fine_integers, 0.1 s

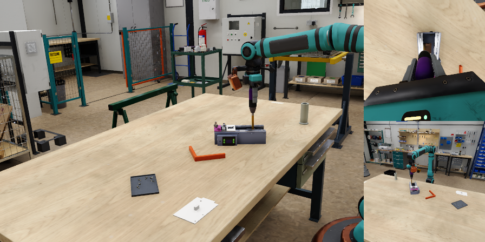R 615 -212 958, -2 -1 -100, -56 83 0, 35. Base. Camera 182 1325 1361, 45 -84 -30, -89 -45 -5
61481,-21246,95788,9097,-29806,68,3494,0,0,0

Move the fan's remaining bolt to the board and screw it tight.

61599,-21181,95061,9132,-29797,55,0,-1,22,0
